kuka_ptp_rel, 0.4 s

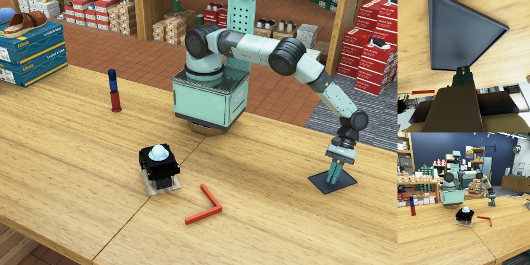R joints -75 79 25 63 -71 66 -47, 156 563 32, 57 -6 -82, 10 100 0, 6. Camera 1320 670 973, -72 -40 -57, -48 88 0

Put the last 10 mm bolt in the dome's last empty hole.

PTP_REL {A1 1.52, A2 -2.29, A3 -0.14, A4 8.21, A5 -7.95, A6 -6.47, A7 -0.76}
GRIP(0.1)
